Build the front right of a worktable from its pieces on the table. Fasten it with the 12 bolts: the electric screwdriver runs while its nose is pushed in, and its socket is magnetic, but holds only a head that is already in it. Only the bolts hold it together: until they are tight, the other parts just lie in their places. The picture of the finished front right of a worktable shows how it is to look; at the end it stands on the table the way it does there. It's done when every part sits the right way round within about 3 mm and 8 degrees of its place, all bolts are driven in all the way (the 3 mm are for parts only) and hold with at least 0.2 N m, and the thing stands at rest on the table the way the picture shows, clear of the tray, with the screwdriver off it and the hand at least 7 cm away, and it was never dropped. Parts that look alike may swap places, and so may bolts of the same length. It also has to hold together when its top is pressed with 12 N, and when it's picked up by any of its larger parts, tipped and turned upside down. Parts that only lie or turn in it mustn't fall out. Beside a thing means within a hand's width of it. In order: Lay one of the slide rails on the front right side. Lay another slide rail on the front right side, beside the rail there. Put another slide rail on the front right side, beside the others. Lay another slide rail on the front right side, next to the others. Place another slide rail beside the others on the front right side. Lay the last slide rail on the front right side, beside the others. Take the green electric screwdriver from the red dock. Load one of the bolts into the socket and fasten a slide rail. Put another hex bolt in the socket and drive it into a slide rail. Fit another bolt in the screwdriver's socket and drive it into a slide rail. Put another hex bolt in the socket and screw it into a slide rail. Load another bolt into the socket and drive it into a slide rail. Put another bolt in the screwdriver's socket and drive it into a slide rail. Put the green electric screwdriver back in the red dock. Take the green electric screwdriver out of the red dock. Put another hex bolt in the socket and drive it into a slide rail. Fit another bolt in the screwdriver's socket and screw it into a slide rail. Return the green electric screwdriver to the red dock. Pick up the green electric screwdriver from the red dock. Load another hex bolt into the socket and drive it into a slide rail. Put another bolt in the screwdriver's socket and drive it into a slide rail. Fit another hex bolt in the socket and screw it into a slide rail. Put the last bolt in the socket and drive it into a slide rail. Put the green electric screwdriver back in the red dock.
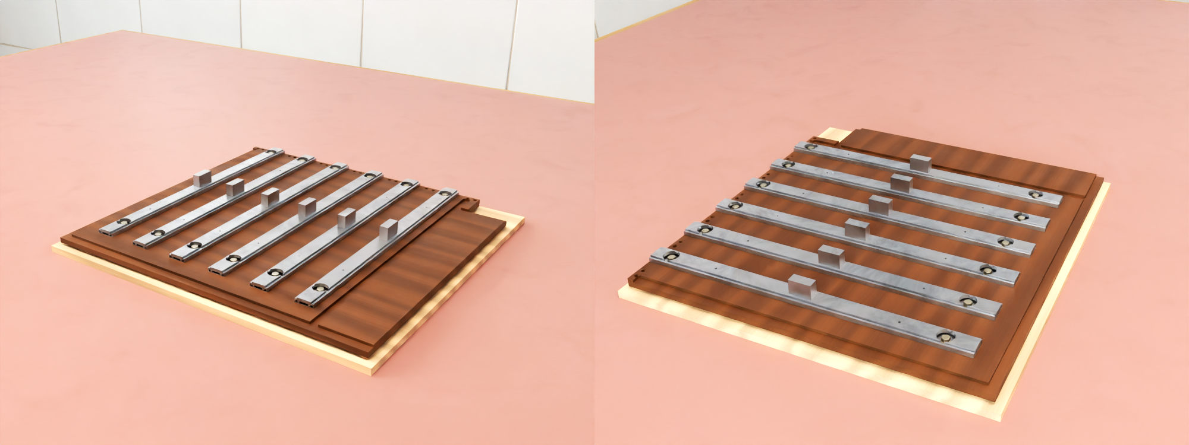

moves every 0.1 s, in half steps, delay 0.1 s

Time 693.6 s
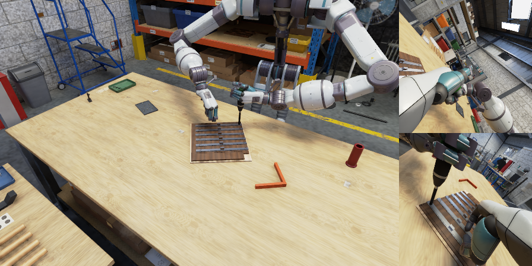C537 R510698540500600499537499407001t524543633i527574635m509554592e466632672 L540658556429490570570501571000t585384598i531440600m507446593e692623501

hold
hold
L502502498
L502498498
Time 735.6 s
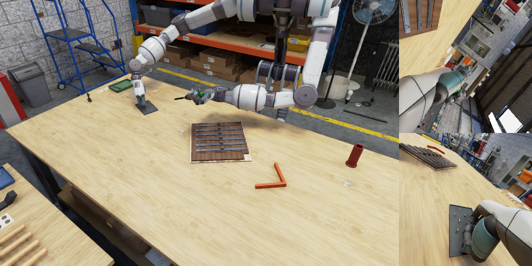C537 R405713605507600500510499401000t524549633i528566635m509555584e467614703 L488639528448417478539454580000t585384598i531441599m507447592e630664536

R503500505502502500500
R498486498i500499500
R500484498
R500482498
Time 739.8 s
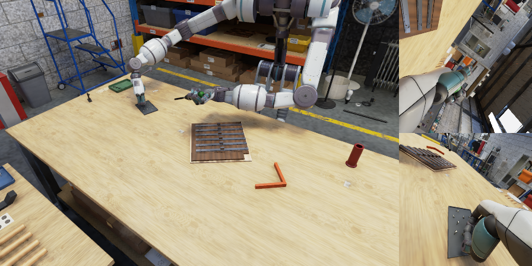C537 R405710605507600500510499400000t524550633i528564634m509555584e471623704 L488639528448417478539454580000t585384598i531441599m507447592e630665536

R500506500i500499500
hold
hold
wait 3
Rt500501500
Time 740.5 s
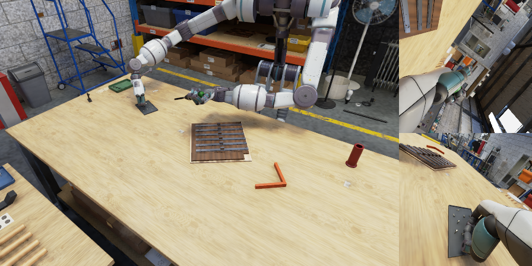C537 R405711605507600500510499400000t524550633i528564635m509555584e472624703 L488639528448417478539454580000t585384598i531441599m507447592e630665536

Rt500499500i500501500
hold
hold
Rt500497500i499504500m500500502
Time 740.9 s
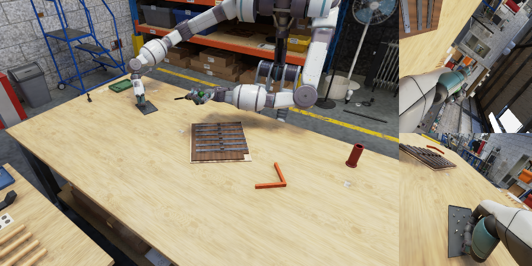C537 R405711605507600500510499400000t524549633i528565635m509555584e472624703 L488639528448417478539454580000t585384598i531441599m507447592e630665536

Rt500493500i499508500m500499506
Rt500494500i499507501m500500503
Rt500497500i499505501m500500503
Rm499500504
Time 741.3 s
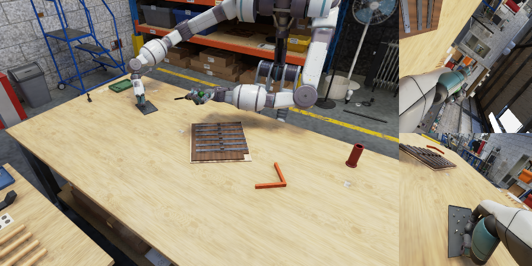C537 R405711605507600500510499400000t524543633i527572635m509554588e472624703 L488639528448417478539454580000t585384598i531441599m507447592e630665536

Rm499500505
Rm500500503
Rt501500500m500500502
hold
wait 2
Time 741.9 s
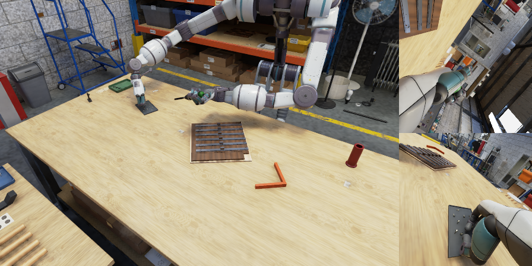C537 R405711605507600500510499400000t524543633i527574635m508554593e472624703 L488639528448417478539454580000t585384598i531441599m507447592e630665536

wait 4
R500498502500498500500
R500496502498494500500
R498496502498490500500
R498496502500490500500
R498494500500490500500
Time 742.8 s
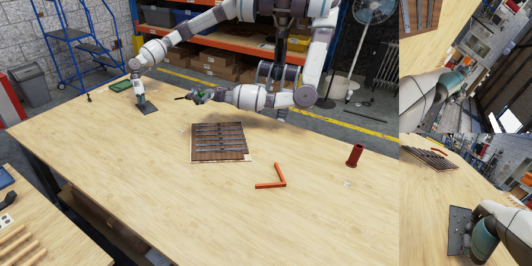C537 R404711605507600499515498401000t524543633i527574635m508554593e472624703 L488639528448417478539454580000t585384598i531441599m507447592e630665536

R500494500500490500500
R498494500502490500500
R498494500502490500500
R496496501500492500500
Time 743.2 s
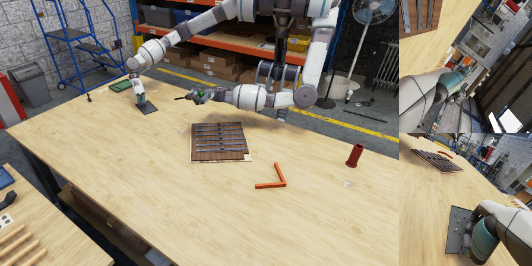C537 R404710605507600500522499402000t524543633i527574635m508554593e471624701 L488639528448417478539454580000t585384598i531441599m507447592e630665536

R498498502500492500500
hold
R500498500500498500500
hold
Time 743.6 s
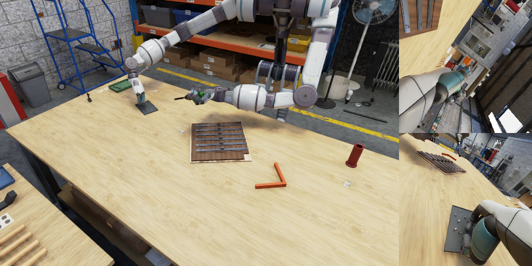C537 R404709605506600501527499404000t524543633i527574635m508554593e470624699 L488639528448417478539454580000t585384598i531441599m507447592e630665536

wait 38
R502500502500498500500
R513502501500488500500
R525504503500476500500
R521504502500470500500
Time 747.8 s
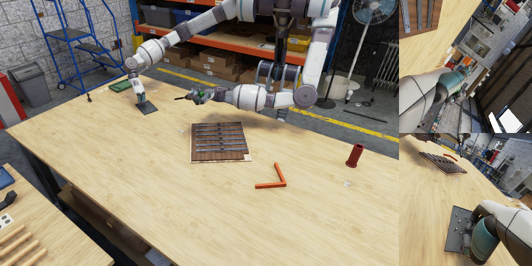C537 R405709606506600501530499405000t524543633i527574635m508554593e470624699 L488639528448417478539454580000t585384598i531441599m507447592e630665536

R508504500500470500500
R500504500500468500500
R500504500502470498500t500501500i500498500
R498504500502480500500i500498499
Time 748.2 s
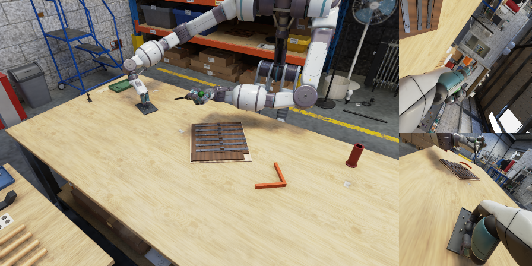C537 R408710606506600502551499414000t524543633i527574635m508554593e469626694 L488639528448417478539454580000t585384598i531441599m507447592e630665536

R500506500t500504499i501496498m500500497
Rt500501500i500499500m500501500
R500500500500502500500m500500501
R500498498500514500500i500501501
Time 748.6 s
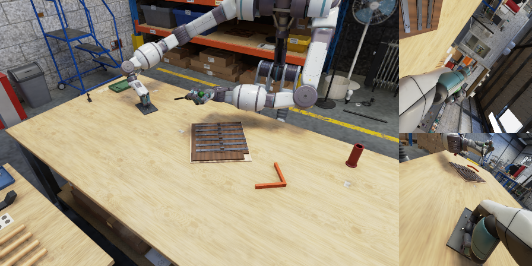C537 R408712606506600503558499419000t524546633i527571634m508554591e468627690 L488639528448417478539454580000t585384598i531441599m507447592e630665536

R503498497500526500500e508488529
R508498498500532500500
R506498499500534500500
R508504498500534500500
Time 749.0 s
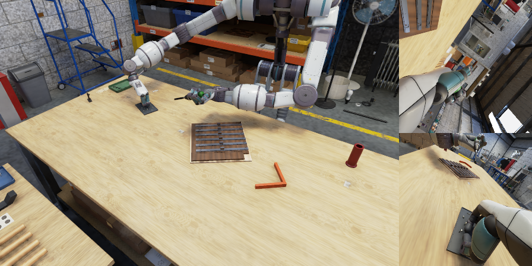C537 R408711605506600502545499411000t524545633i527572635m508554593e469625695 L488639528448417479539455580000t585384598i531441599m507447592e630664536

R503500495498532500500
R503498495498532500500
R503500495498532500500
R503500495498526500500e506488527
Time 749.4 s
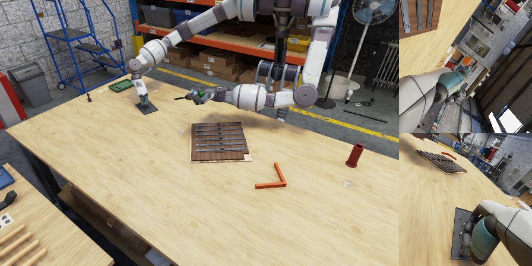C537 R409711605507600501522500402000t524545633i527572635m508554593e472624702 L488639528448417478539454580000t585384598i531441599m507447592e630664536

R502500498498516500500
R502500498498508500500
R498496498t500498500i500502500
R494492501500490500500
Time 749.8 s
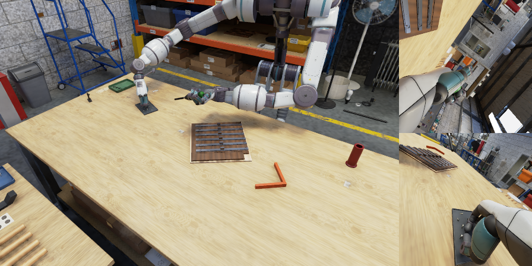C537 R409711604507600499508499400000t524545633i527572635m508554593e473622706 L488639528448417478539454580000t585384598i531441599m507447592e630665536

R488488503500480500500
R482488504500476500500
R485494505500476500500
R490498502500482500500i499500500
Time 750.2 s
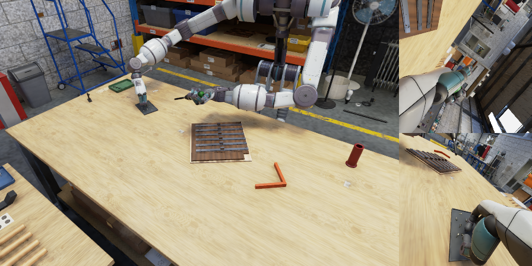C537 R407709604507600500519498402000t524543633i527574635m508554593e471623703 L488639528448417478539454580000t585384598i531441599m507447592e630665536

hold
hold
hold
hold
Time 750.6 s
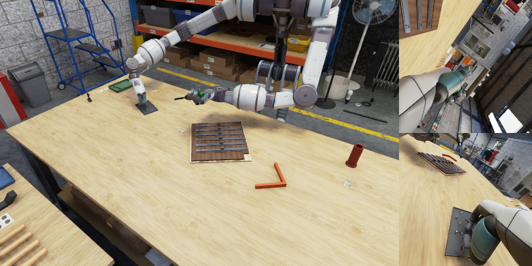C537 R406709604507600500527498404001t524543633i527574635m508554593e470624700 L488639528448417478539454580000t585384598i531441599m507447592e630665536

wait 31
R502500502
R506504501
R508508498
R510508498
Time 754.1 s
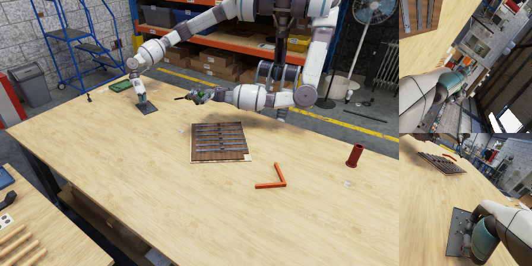C537 R406709605507600500527498404001t524543633i527574635m508554593e470624700 L488639528448417478539454580000t585384598i531441599m507447592e630665536

R508508498
R504508499
R502510500
R500510500
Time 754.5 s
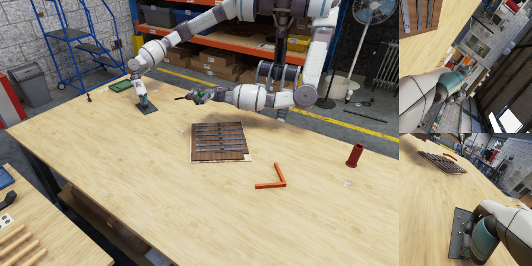C537 R408711604507600500527498404001t524543633i527574635m508554593e471625700 L488639528448417478539454580000t585384598i531441599m507447592e630665536

R500510500
R500508500
R500500500
Rt500500501
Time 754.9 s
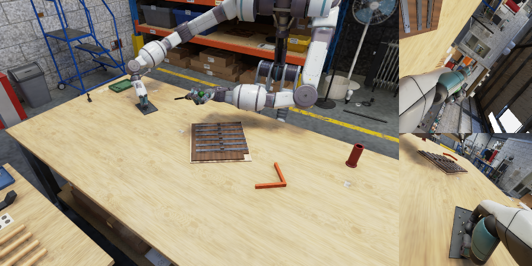C537 R408713604507600500527498404000t524543633i527573635m508554593e471626699 L488639528448417478539454580000t585384598i531441599m507447592e630665536

hold
Ri500501501
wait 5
Rt499500500
hold
hold
Ri499501501
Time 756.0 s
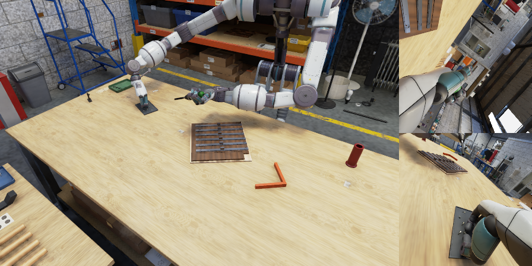C537 R408712604507600500527498404000t524543633i527574635m508554593e471626699 L488639528448417478539454580000t585384598i531441599m507447592e630665536

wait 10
Ri499502500
hold
hold
Rt501500500
hold
Ri500500501
Rt500499500
hold
hold
R502502500
Ri499500500
hold
hold
hold
R500500500t500501500
Rt500502500i500498500
R500502500t500505500i501495500
hold
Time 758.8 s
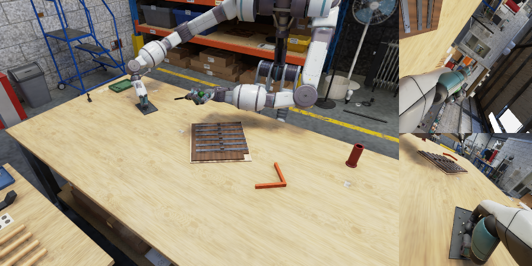C537 R408712604507600500527498404000t524544633i527573635m508554593e471626699 L488639528448417478539454580000t585384598i531441599m507447592e630665536

R500502500t500504500i501496500
R500498500t500503500i500496500
R500500500t500503500i500496500
Rt500504500
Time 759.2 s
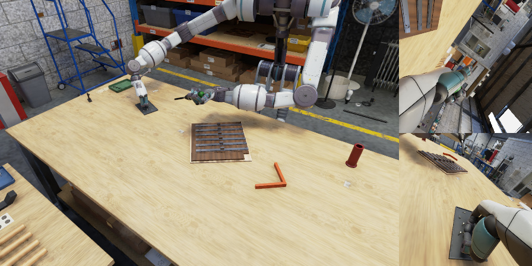C537 R408712604507600500527498404000t524548633i528567635m508554593e471626699 L488639528448417478539454580000t585384598i531441599m507447592e630665536

R500508500t500501499i500499499m500500499
Rt500502499i500498499m500500496
R500504502
R500502502502500500500m500500496
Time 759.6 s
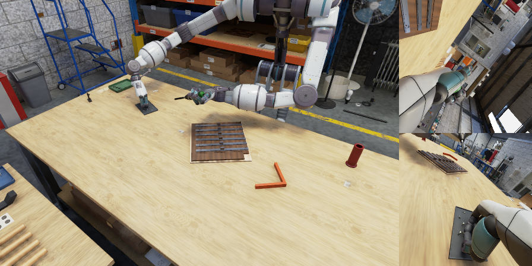C537 R408713604507600500527498404000t524550633i528566634m508554591e471626699 L488639528448417478539454580000t585384598i531441599m507447592e630665536

R500504500i500498500m500500496
Rm500500496
Rm500500496
hold
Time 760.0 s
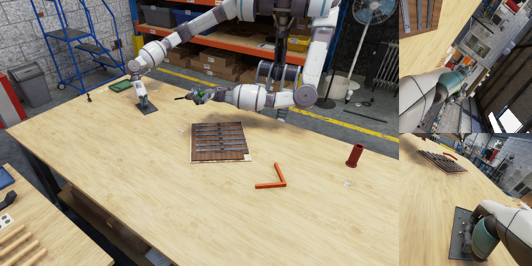C537 R408713604507600501527499404000t524550633i528565635m509554586e471626699 L488639528448417478539454580000t585384598i531441599m507447592e630665536

R500504502
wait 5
Rt501502499
hold
R500502502e538570485
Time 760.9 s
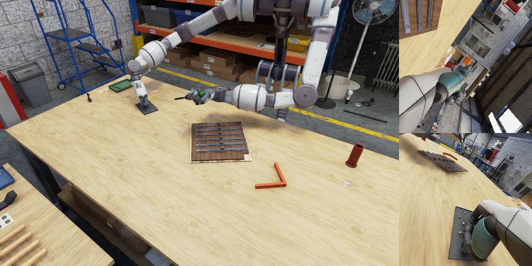C537 R408713604507600501527499404000t524550633i528565635m509554584e471626699 L488639528448417478539454580000t585384598i531441599m507447592e630665536

hold
R502500502
R500490498
R502486498
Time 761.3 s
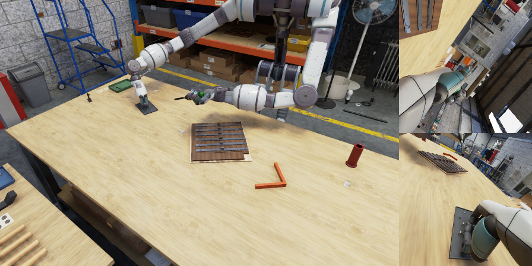C537 R408712604507600501527499404000t524549633i528565635m509554584e476634697 L488639528448417478539454580000t585384598i531441599m507447592e630665536

R502482500
R500486502
R500494502
hold
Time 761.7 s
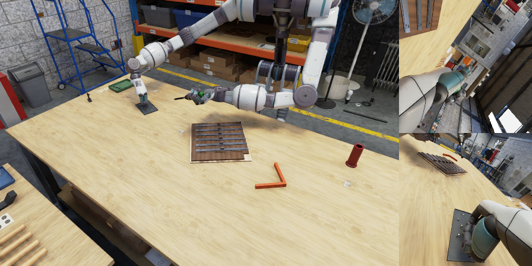C537 R408709604507600501527499404000t524549633i528565635m509554584e475633698 L488639528448417478539454580000t585384598i531441599m507447592e630665536

hold
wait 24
Rt500502499
hold
hold
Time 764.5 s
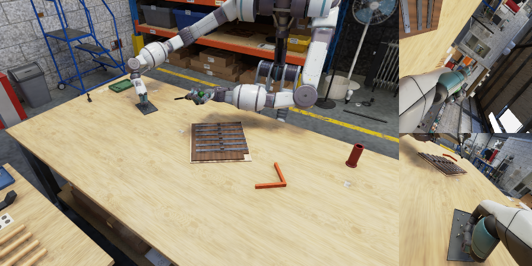C537 R408709604507600501527499404000t524549633i528565635m509554584e475633698 L488639528448417478539454580000t585384598i531441599m507447592e630665536

hold
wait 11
R500488500
R502470498500502500500
R507464494506508499500
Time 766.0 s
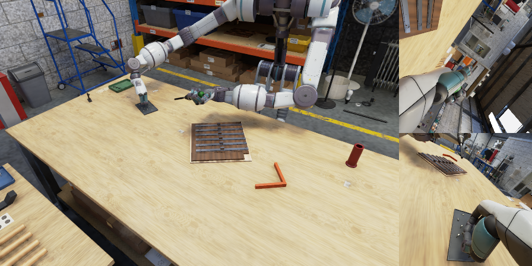C537 R408708604507600501527499404000t524549633i528565635m509554584e475632699 L488639528448417478539454580000t585384598i531441599m507447592e630665536

R514472489513516495500
R519482485517520492500
R519488484517520492500
R516490482517522492500
